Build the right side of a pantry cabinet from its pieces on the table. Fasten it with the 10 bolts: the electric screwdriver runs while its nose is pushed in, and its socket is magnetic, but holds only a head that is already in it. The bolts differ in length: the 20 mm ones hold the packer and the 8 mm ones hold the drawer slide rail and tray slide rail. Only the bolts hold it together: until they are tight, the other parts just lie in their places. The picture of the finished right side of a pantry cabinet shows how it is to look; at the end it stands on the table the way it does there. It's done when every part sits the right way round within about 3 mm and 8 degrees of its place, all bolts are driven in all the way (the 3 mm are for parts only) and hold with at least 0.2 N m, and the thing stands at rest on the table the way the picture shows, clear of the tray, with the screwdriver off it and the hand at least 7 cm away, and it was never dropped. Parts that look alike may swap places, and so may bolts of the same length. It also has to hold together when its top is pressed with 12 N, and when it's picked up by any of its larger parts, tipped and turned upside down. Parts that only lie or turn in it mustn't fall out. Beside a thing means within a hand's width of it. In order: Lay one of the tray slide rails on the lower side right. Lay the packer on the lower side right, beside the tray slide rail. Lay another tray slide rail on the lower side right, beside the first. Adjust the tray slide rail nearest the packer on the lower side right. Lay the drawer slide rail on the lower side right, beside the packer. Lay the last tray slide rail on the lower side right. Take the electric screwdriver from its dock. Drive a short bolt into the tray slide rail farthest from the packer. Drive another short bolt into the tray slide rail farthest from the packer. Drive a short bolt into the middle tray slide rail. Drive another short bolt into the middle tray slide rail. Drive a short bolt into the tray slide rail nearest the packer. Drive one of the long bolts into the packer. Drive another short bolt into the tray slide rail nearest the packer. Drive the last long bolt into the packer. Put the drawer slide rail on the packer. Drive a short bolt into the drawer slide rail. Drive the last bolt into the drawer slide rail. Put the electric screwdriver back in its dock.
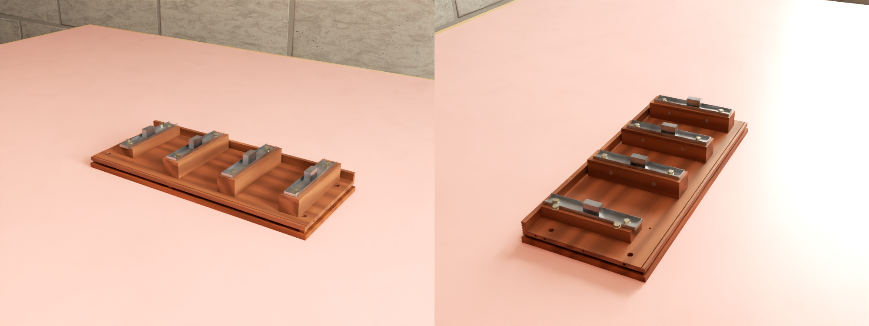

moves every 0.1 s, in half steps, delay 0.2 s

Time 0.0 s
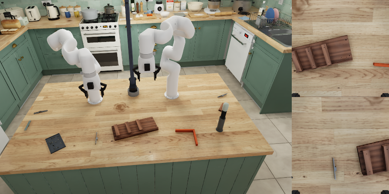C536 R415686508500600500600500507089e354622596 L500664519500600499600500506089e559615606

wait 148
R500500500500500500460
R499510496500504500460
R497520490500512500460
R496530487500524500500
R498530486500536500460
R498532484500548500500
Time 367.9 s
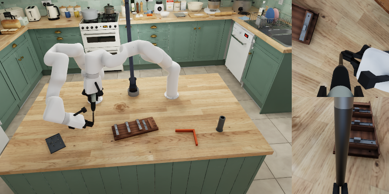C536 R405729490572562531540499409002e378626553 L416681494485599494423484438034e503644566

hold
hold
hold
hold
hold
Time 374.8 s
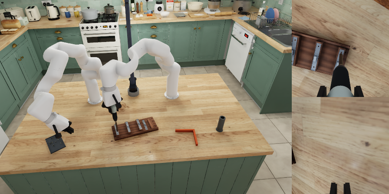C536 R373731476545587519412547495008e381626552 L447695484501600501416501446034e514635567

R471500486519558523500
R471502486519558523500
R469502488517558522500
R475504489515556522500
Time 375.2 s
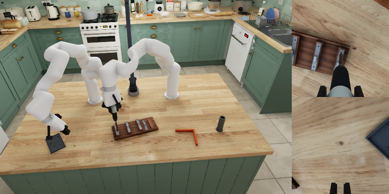C536 R367731474538591515412530537008e382626552 L447695484501600501416501446034e514635567

R471504490513558522500
R467504490514562520500
R469504488512562520500e515504494
R471506486510560519500
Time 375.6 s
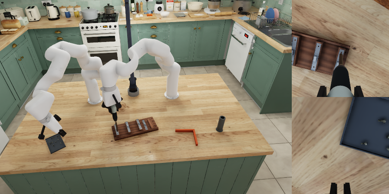C536 R361732471529595511432512572008e384626552 L447695484501600501416501446034e514635567

R475506489508560517500
R469510490508562517500
R473512489506562517500
R475516487506562517500
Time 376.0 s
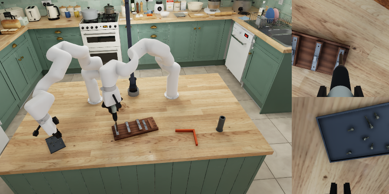C536 R355733469522597507469500595008e387627550 L447695484501600501416501446034e514635567

R473516489504562517500
R475518489502562516500
R481522492500562514500
R483524494500560514500
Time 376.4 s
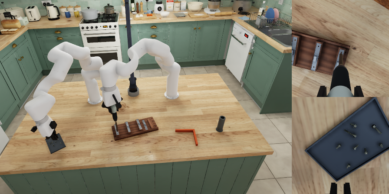C536 R350735467514599504508495600008e389628549 L447695484501600501416501446034e514635567

R484526496499556512500
R490528497499546510500
R490530501499534508500
R498534500500520504500
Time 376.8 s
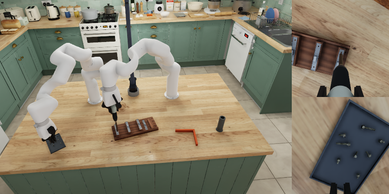C536 R346741465505600500552498585008e393631546 L447695484501600501416501446034e514635567

R496532500498510502500
R496532500
R500522498
hold
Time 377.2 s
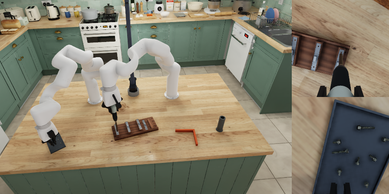C536 R345747465502600499564500577008e394634542 L447695484501600500416501446034e514635567

hold
hold
hold
hold
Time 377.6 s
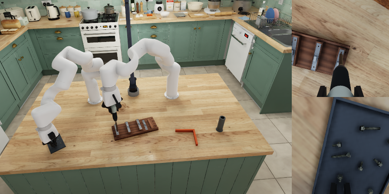C536 R345750465502600499564500577008e394634542 L447695484501600501416501446034e514635567

R500500500
hold
hold
hold
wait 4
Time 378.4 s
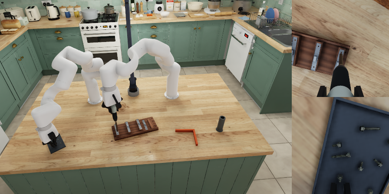C536 R345750465502600499563500577008e394634542 L447695484501600501416501446034e514635567

hold
hold
hold
hold
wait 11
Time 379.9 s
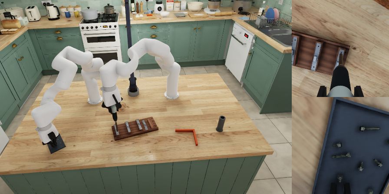C536 R345750465502600499563500577008e394634542 L447695484501600501416501446034e514635567

hold
hold
hold
hold
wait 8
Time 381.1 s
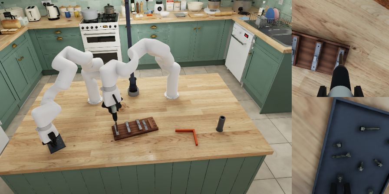C536 R345750465502600499563500577008e394634542 L447695484501600501416501446034e514635567

hold
hold
hold
hold
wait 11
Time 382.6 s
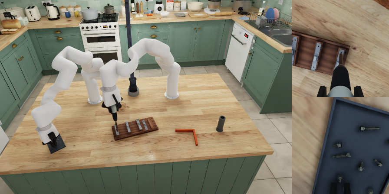C536 R345750465502600499563500577008e394634542 L447695484501600501416501446034e514635567

hold
hold
hold
hold
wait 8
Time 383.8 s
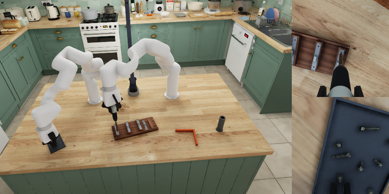C536 R345750465502600499563500577008e394634542 L447695484501600501416501446034e514635567

hold
hold
hold
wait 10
L500504498
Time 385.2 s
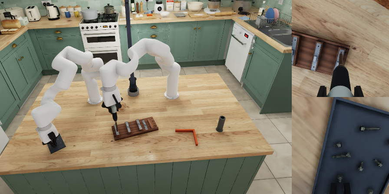C536 R345750465502600499563500577008e394634542 L447695484501600501416501446034e514635567

L500508498
L500512500
L498510500
L498510500
L500510500
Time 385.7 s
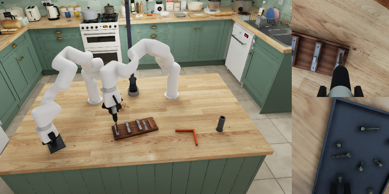C536 R345750465502600499563500577008e394634542 L447697484501600501416501446034e514635567

L500510500
L500504500
L500502500
L502502500
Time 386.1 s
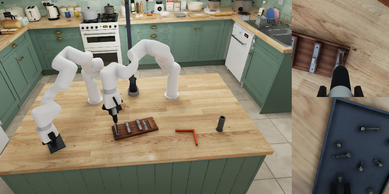C536 R345750465502600499563500577008e394634542 L447700483501600500416501446034e513635567

L500498500
hold
L500498500
hold
hold
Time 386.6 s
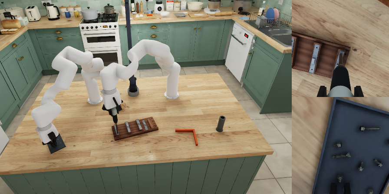C536 R345750465502600499563500577008e394634542 L447700483501600501416501446034e513635567

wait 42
R500502500 L502498500
R500506500 L502500498
R500508500 L502500498
R502508500 L502500498
R502506498
R502506500
